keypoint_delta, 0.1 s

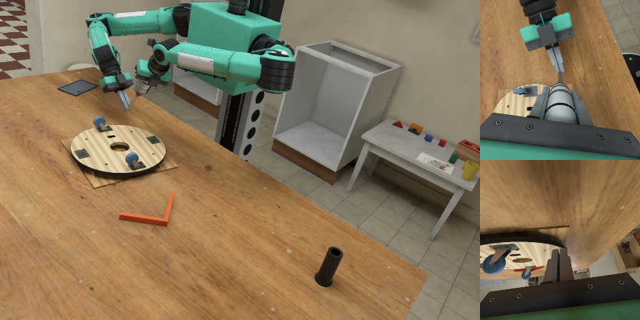R -305 670 1344, 54 71 -45, 64 -1 77, 2. L -242 561 1284, -41 83 37, 87 24 43, 35. Base. Camera 752, 10 52 85, 98 -19 0

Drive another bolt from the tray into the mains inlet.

R500499500504499503498499496 L499501501471492484532508515 B500500500
